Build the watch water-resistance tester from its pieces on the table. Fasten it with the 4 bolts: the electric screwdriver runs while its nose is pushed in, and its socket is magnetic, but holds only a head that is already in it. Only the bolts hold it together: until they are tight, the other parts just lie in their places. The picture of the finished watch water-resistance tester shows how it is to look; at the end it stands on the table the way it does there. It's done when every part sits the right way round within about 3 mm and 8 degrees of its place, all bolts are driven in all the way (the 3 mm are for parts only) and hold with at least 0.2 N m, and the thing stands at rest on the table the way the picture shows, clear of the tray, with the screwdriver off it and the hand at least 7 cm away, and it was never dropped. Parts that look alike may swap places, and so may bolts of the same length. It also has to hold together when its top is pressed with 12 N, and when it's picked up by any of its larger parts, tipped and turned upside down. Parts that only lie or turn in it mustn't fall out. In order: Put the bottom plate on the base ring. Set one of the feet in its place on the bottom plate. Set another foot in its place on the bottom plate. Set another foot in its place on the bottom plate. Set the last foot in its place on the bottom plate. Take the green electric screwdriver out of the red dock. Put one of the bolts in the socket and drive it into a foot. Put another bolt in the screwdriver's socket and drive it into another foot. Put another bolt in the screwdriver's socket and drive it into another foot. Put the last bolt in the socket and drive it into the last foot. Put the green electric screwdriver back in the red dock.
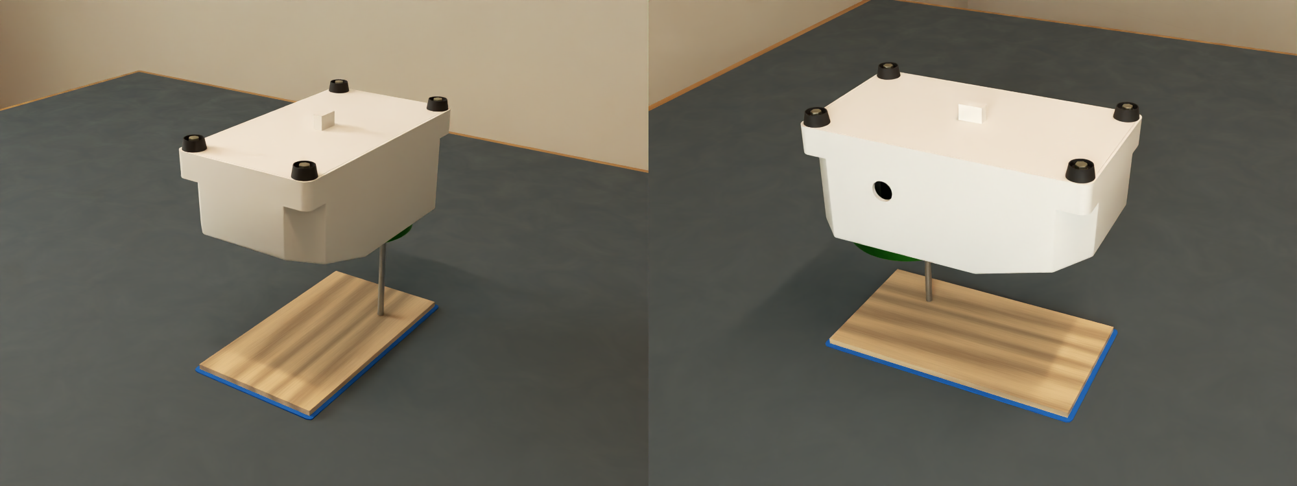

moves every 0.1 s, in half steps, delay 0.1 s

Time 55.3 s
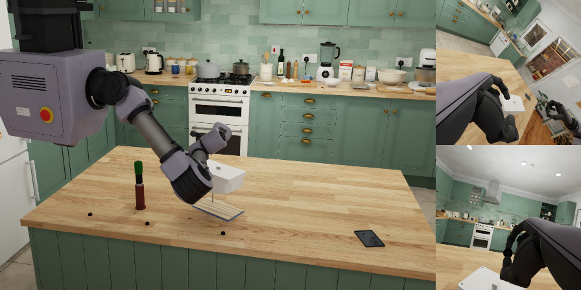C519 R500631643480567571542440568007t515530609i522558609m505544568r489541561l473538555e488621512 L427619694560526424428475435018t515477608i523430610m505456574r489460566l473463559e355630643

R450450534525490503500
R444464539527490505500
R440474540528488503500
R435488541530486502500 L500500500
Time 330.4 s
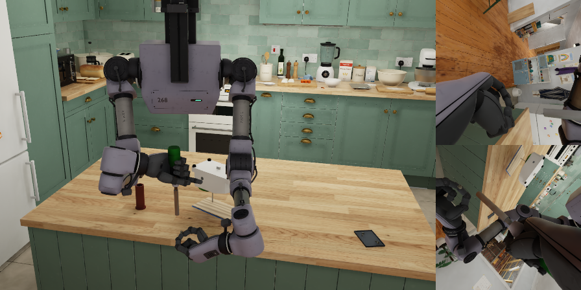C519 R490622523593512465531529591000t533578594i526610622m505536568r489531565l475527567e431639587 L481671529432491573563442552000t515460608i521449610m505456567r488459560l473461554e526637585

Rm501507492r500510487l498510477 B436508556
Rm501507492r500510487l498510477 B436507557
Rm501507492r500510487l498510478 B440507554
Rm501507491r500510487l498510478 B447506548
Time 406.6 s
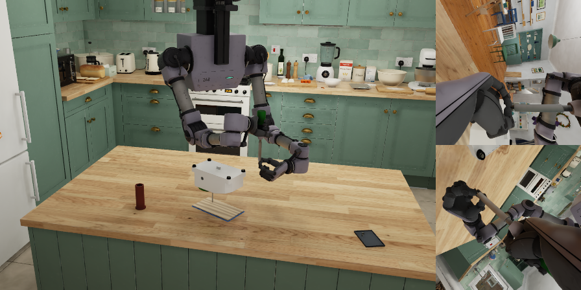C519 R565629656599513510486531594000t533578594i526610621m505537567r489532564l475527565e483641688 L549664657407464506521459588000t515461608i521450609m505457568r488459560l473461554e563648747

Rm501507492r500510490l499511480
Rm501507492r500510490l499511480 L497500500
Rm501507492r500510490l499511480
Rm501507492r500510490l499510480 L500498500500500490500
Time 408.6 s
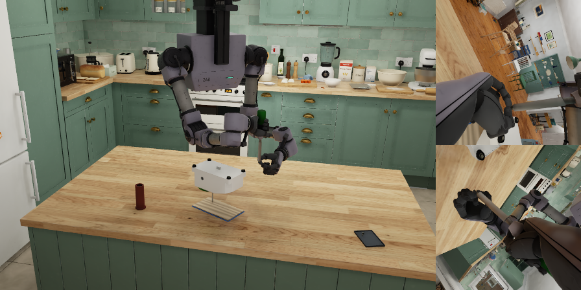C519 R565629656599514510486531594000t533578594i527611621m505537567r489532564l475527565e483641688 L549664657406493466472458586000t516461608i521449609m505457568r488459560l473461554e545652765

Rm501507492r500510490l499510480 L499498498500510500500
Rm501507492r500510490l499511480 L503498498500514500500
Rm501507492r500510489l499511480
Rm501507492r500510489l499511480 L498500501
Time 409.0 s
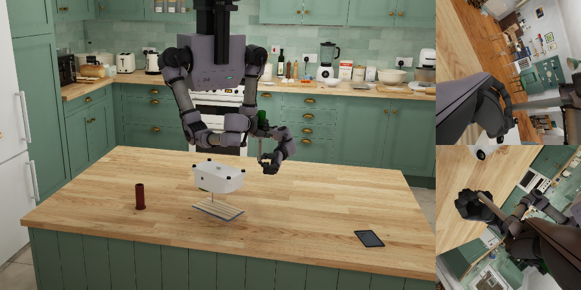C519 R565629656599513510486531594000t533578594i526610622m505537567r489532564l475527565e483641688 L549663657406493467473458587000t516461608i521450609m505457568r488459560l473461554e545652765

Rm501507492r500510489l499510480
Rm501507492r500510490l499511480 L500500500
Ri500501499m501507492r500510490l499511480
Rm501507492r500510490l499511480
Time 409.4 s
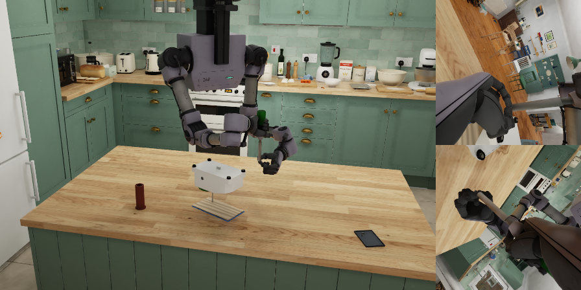C519 R565629656599513510486531594000t533578594i526610622m505537567r489532564l475527565e483641688 L549663657406493468473458587000t516461608i521450609m505457568r488459560l473461554e545652765

Rm501507492r500510490l499510480
Rm501507492r500510490l499510480
Rm501507492r500510490l499511480
Rm501507492r500510489l499511480
Rm501507492r500510489l499511480
Ri500499501m501507492r500510489l499510480 L500502500
Rm501507492r500510490l499510480
Rm501507492r500510490l499511480 L500502500
Rm501507492r500510490l499511480
Rm501507492r500510490l499511480
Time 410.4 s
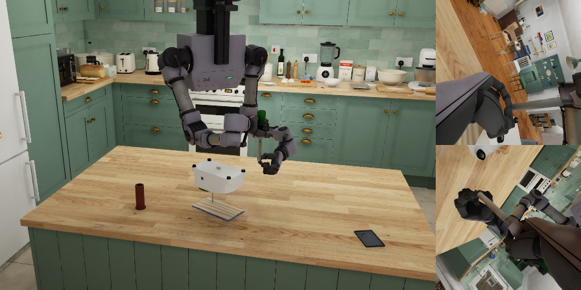C519 R565629656599513510486531594000t533578594i526610622m505537567r489532564l475527565e483641688 L549664657406493468473458587000t516461608i521450609m505457568r488459560l473461554e545652765

Rm501507492r500510490l499510480
Rm501507492r500510489l499510480
Rm501507492r500510489l499510480
Rm501507492r500510489l499511480 L500502500i500504497
Rm501507492r500510490l499511480 Lt500499500i500502499
Ri500500499m501507492r500510490l499511480 Lt500501500i500499500
Rm501507492r500510490l499510480
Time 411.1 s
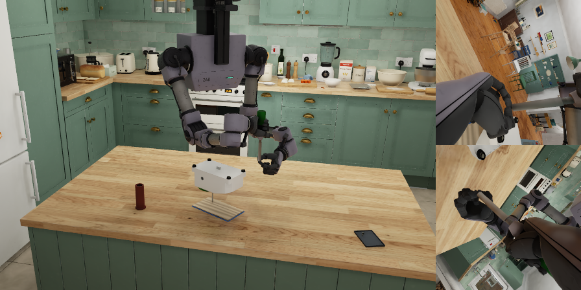C519 R565629656599513510487531594000t533578594i526610622m505537567r489532564l475527565e483641688 L549664657406493468473458587000t516461608i521450609m505457568r488459560l473461554e545652765

Rm501507492r500510490l499510480 Lt500501500i500499500
Rm501507492r500510490l499511480 Lt500501500i500499500
Ri500499501m501507492r500510490l499511480 Lt500502500i500498500
Rm501507492r500510489l499511480 Lt500506500i501493500m500500501r500500501l500500501
Rm501507492r500510489l499510480 Lt500509500i501489500m500500504r500501504l500501503
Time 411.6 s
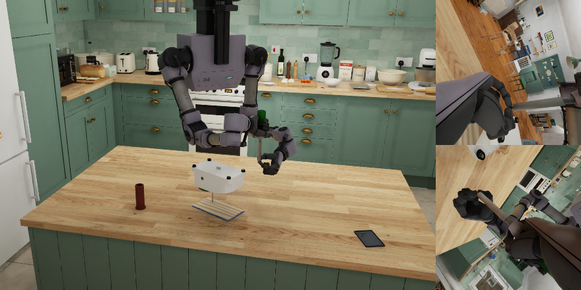C519 R565629656599513510486531594000t533578594i526610621m505537567r489532564l475527565e483641688 L549664657406493468473458587000t516464608i521447610m505457568r488459560l473461554e545652765

Ri500501500m501507492r500510490l499510480 Lt500509500i501489500m500500505r500501505l500501504
Rm501507492r500510490l499511480 Lt500505500m500500505r500501504l500501504
Rm501507492r500510490l499511480 Lt499501500r500500503
Rm501507492r500510490l499511480 Lt500499500l500500502
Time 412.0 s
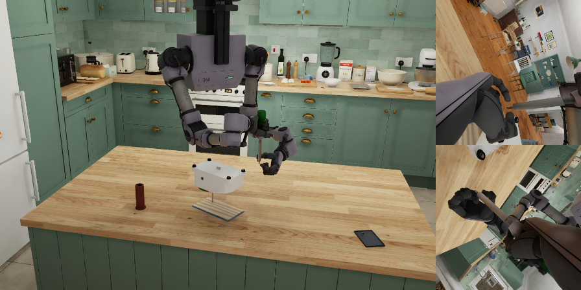C519 R565629656599513510486531594000t533578594i526610621m505537567r489532564l475527565e483641688 L549664657406493468473458587011t515472608i523435610m505457574r489460565l473462559e545652765

Rm501507492r500510490l499510480 Lm500500501r500500501
Rm501507492r500510490l499510480
Rm501507492r500510489l499510480
Rm501507492r500510489l499511480
Rm501507492r500510490l499511480
Rm501507492r500510490l499511480
Rm501507492r500510490l499510480
Rm501507492r500510490l499510480
Rm501507492r500510490l499511480
Rm501507492r500510490l499511480
Rm501507492r500510489l499511480
Rm501507492r500510489l499510480
R500488500m501507492r500510490l499510480 L502508503502498499500
R501472502m501507492r500510490l499511480 L508522507503498498500
R486468511m501507492r500510490l499511480 L526526520508496494500
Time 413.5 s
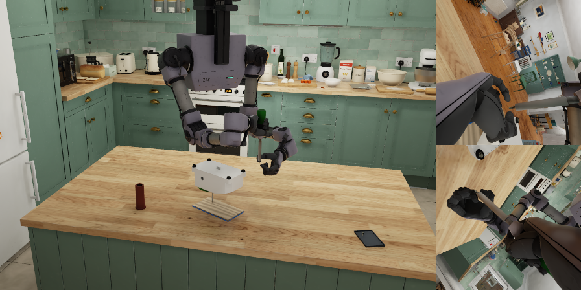C519 R565627656599514510486531594000t533578594i526610621m505537567r489532564l475527565e483641688 L549665657406494467472458586010t516471608i523435610m505457574r489460566l473462560e545652765

R464478526m501507492r500510490l499511480 L553520538514490489500
R441492541i500499499m501507492r500510490l499510480 L569518555520486487500
R424500552500498500500m501507492r500510490l499510480 L574520564523484484500
R418506554m501507492r500510490l499510480 L576520565523484484500
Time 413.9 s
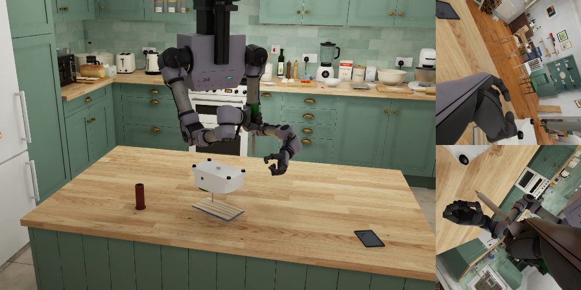C519 R556623662599514509487532594000t533578594i526609621m505537567r489532564l475527565e480643691 L561670666408505460463451579010t516471608i523435610m505457574r489460566l473462560e551652773

R418508557501496502500m501507492r500510490l499511480 L577520562523484484500
R419508556i500500501m501507492r500510490l499511480 L578520561523484484500
R418508554m501507492r500510489l499511480 L577522559525484483500
R415510557i500500501m501507492r500510489l499510480 L578522561525482483500
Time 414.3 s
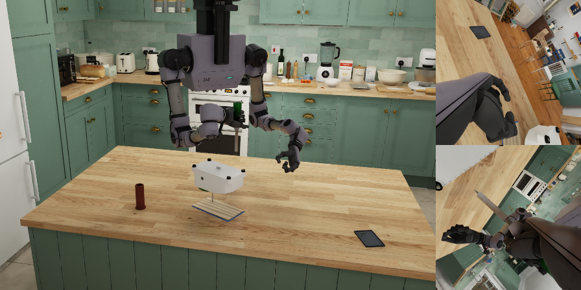C519 R539625674598514511485531594000t533578594i526610621m505537567r489532564l475527565e466649701 L578675678415524452448444565010t516471608i523435610m505457574r489460566l473462560e562650788

R416510558500496500500m501507492r500510490l499510480 L578520561525482483500
R417510556i500501500m501507492r500510490l499510480 L580520562523484484500
R415508554m501507492r500510490l499511480 L581522561523484484500
R417510553m501507492r500510490l499511480 L580522559525484483500
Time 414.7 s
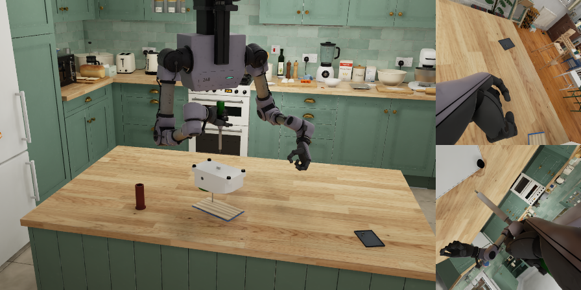C519 R521627686598514512484532594000t533578594i526610621m505537567r489532564l475527565e445651710 L595680691425542449435441547010t516471608i523435610m505457574r489460566l473462560e573644800

R421512552m501507492r500510490l499511480 L578522561525482483500
R441518541m501507492r500510490l499510480 L581522561524482481500
R464528526501498502500m501507492r500510490l499510480 L580524559524484481500
R486534511m501507492r500510489l499510480 L580524559525484483500
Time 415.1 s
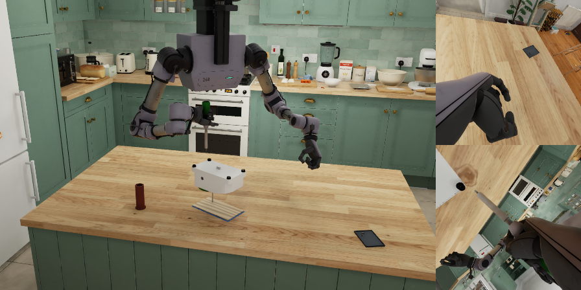C519 R506631696598514513484531594000t533578594i527611621m505537567r489532564l475527565e414643718 L614686705439561450422444527010t516471608i523435610m505457574r489460566l473462560e586633811

R495536504i500499500m501507492r500509489l499511480 L580522559525482483500
R500526503m501507492r500510490l499511480 L577522559525482483500
Rm501507492r500510490l499511480 L577522559525484483500
Rm501507492r500510490l499511480 L577524556525484483500
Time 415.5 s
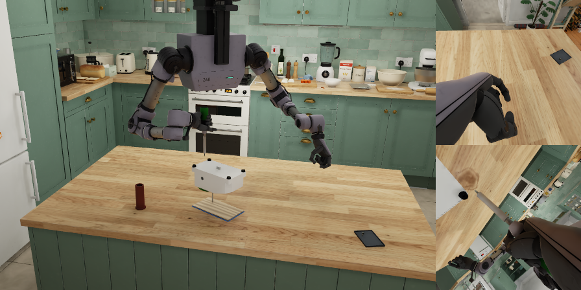C519 R506636697598513513483531594000t533578594i526610621m505537567r489532564l475527565e413643722 L629691717451575454414450509010t516471608i523435610m505457574r489460566l473462560e592628813

Rm501507492r500510490l499510480 L576526557525484483500
Rm501507492r500510490l499510480 L575524560525484483500
R500500500m501507492r500510490l499511480 L578522561525482483500
Rm501507492r500510490l499511480 L580522559524482481500
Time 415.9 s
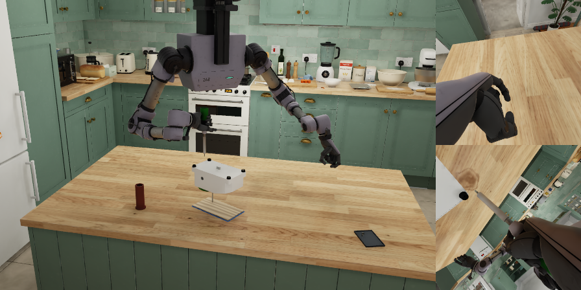C519 R506636697598514513483531594000t533578594i526610621m505537567r489532564l475527565e414643722 L648697731468588465408462489010t516471608i523435610m505457574r489460566l473462560e597625813

Rm501507492r500509490l499511480 L577524556524484481500
Ri500501500m501507492r500509489l499510480 L575524556525484483500
Rm501507492r500510489l499510480 L575522556525484483500
Rm501507492r500510490l499511480 L575522556525484483500
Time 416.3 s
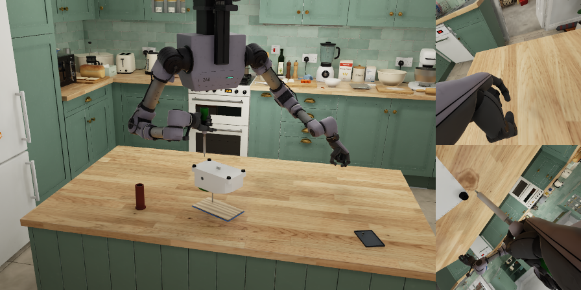C519 R506637697598514513483531594000t533578594i526610621m505537567r489532564l475527565e414643722 L663701742480595476407474475010t516471608i523435610m505457574r489460566l473462560e597627810

Rm501507492r500510490l499511480 L576526557525482483500
Rm501507492r500510490l499511480 L572528555523484484500
Rm501507492r500510490l499511480 L567526549523486484500
Ri500499500m501507492r500510490l499511480 L554522539517488486500
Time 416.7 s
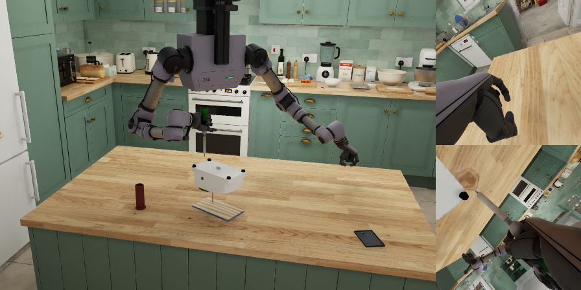C519 R506636697598514513483531594000t533578594i527611621m505537567r489532564l475527565e414643722 L679706755493599491408490461010t516471608i523435610m505457574r489460566l473462560e598631801

Rm501507492r500510490l499510480 L539516527513490490500
Rm501507492r500510490l499510480 L521508517508494494500
Rm501507492r500510490l499511480 L507504505505498496500
Rm501507492r500510490l499511480 L500502500
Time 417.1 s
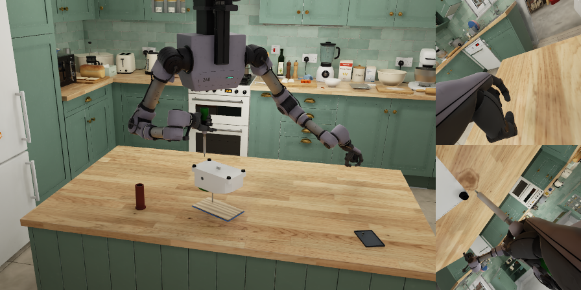C519 R506636697598514513483531594000t533578594i526610621m505537567r489532564l475527565e414643722 L687708760499600499411499455010t516471608i523435610m505457574r489460566l473462560e599633793

Rm501507492r500510490l499511480
Rm501507492r500509489l499510480
Rm501507492r500509489l499510480
Rm501507492r500510490l499511480
Rm501507492r500510490l499511480
Rm501507492r500510490l499511480
Rm501507492r500510490l499511480
Rm501507492r500510490l499511480
Ri500501500m501507492r500510490l499511480
Rm501507492r500510490l499511480
Rm501507492r500510490l499511480
Rm501507492r500510490l499511480
Rm501507492r500510490l499511480
Ri500499500m501507492r500510490l499511480
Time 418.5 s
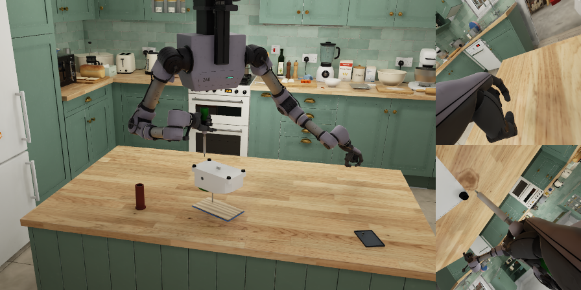C519 R506636697598514513483531594000t533578594i527611621m505537567r489532564l475527565e414643722 L686709760500600500411500455010t516471608i523435610m505457574r489460566l473462560e599634793

R503498498m501507492r500509490l499511480
R508498494m501507492r500509489l499511480
R512500493m501507492r500510489l499511480
R511500494m501507493r500510490l499511480
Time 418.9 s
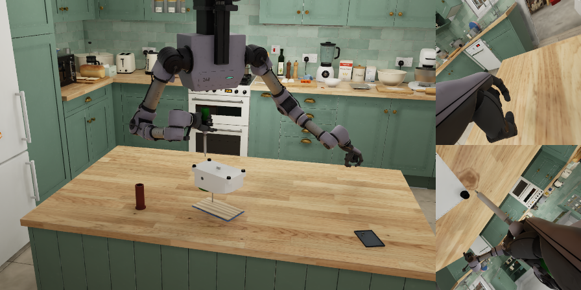C519 R507636696598514513483531594000t533578594i526610621m505537567r489532564l475527565e415644722 L686709760500600500411500455010t516471608i523435610m505457574r489460566l473462560e599634793

R509500495m501507493r500510490l499511480
R508500494m501507492r500510490l499511480
R511502494m501507492r500510490l499510480
R512502493m501507492r500510490l499510480
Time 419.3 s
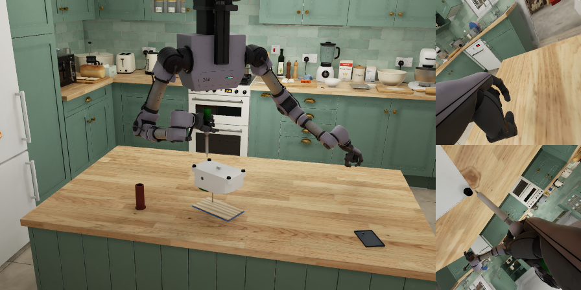C519 R509637695598514513483531594000t533578594i526610621m505537567r489532564l475527565e419645721 L686709760500600500411500455010t516471608i523435610m505457574r489460566l473462560e599634793

R511502494m501507492r500510490l499511480
R508504494m501507492r500510490l499511480
R506506495m501507492r500509490l499511480
R505506496m501507492r500509490l499510480
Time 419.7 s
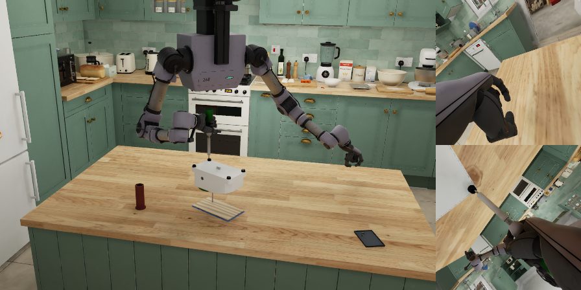C519 R511638694598514513483531594000t533578594i526610621m505537567r489532564l475527565e423647721 L687709760500600500411500455010t516471608i523435610m505457574r489460566l473462560e599634793

Rm501507492r500510490l499511480
R500502500m501507492r500510489l499511480
R500502500m501507492r500510489l499511480
R500504500m501507492r500509490l499511480
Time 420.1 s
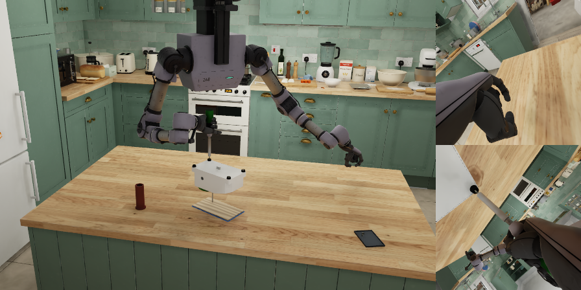C519 R512638694598514513483531594000t533578594i526610621m505537567r489532564l475527565e424647721 L686709760500600500411500455010t516471608i523435610m505457574r489460566l473462560e599634793

Ri500501500m501507492r500510490l499511480
Rm501507492r500510490l499511480
Rm501507492r500510490l499511480
Rm501507492r500510490l499511480
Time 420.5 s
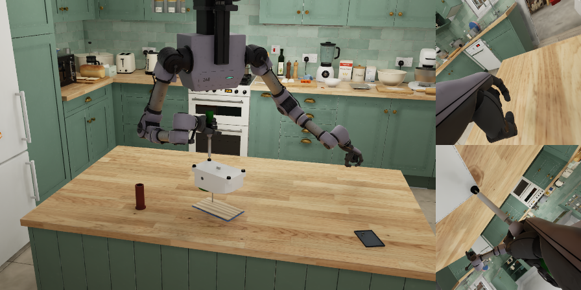C519 R512639694598514513483531594000t533578594i527611621m505537567r489532564l475527565e424647722 L687709760500600500411500455010t516471608i523435610m505457574r489460566l473462560e599634793

Rm501507492r500510490l499511480
Ri500499500m501507492r500509490l499511480
Rm501507492r500509490l499511480
Rm501507492r500510490l499511480
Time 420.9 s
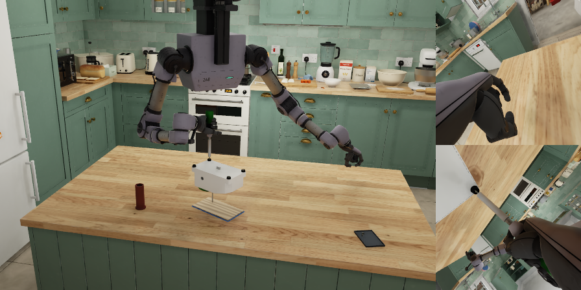C519 R512639694598514513483531594000t533578594i526610621m505537567r489532564l475527565e424647722 L687709760500600500411500455010t516471608i523435610m505457574r489460566l473462560e599634793

Rm501507492r500510490l499511480
R500498500m501507492r500510490l499511480
Rm501507492r500509490l499511480
R500496500i500500501m501507492r500509489l499511480
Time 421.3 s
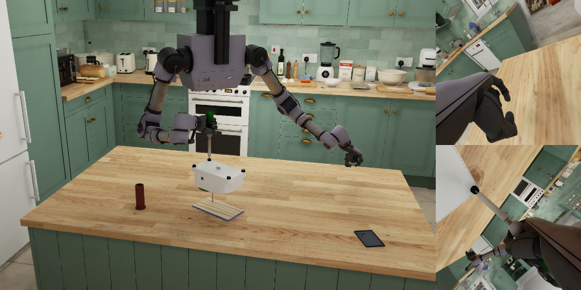C519 R512639694598514513483531594000t533578594i526610621m505537567r489532564l475527565e424647722 L687709760500600500411500455010t516471608i523435610m505457574r489460566l473462560e599634793

Rm501507492r500510489l499511480
Rm501507492r500510490l499511480
Ri500501500m501507492r500510490l499511480
R500500500i500500499m501507492r500510490l499511480
R500502500i500499500m501507492r500510490l499511480
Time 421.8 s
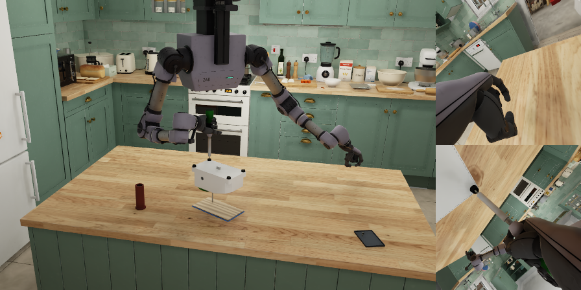C519 R512639694598514513483531594000t533578594i527611622m505537567r489532564l475527565e424647721 L687709760500600500411500455010t516471608i523435610m505457574r489460566l473462560e599634793

Ri500499500m501507492r500510490l499511480
R498502501m501507492r500510490l499511480
Ri500500499m501507492r500510490l499511480
R497502500m501507492r500510490l499511480
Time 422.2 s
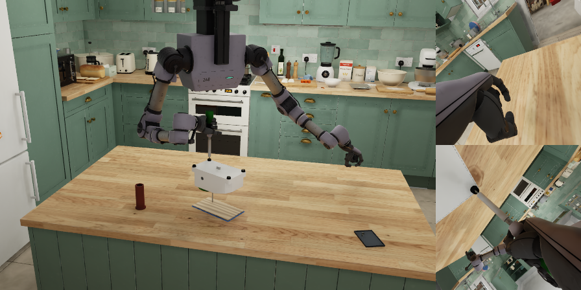C519 R512639694598514513483531594000t533578594i526610622m505537567r489532564l475527565e424647722 L687709760500600500411500455010t516471608i523435610m505457574r489460566l473462560e599634793

R497502500m501507492r500510490l499510480
R500504500m501507492r500510490l499510480
Rm501507492r500510490l499511480
R500502500m501507492r500510490l499511480
